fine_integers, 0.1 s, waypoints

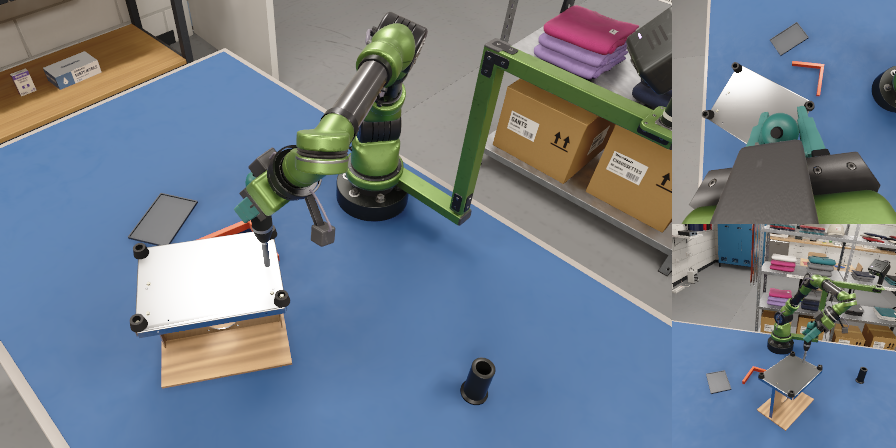R 404 116 329, 6 -62 -78, -99 -11 0, 36. Camera 737 625 913, -49 -49 -72, -72 70 1
40399,11597,32910,19425,-17448,6702,3642

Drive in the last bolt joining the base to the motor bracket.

40399,11595,32434,19413,-17455,6707,0
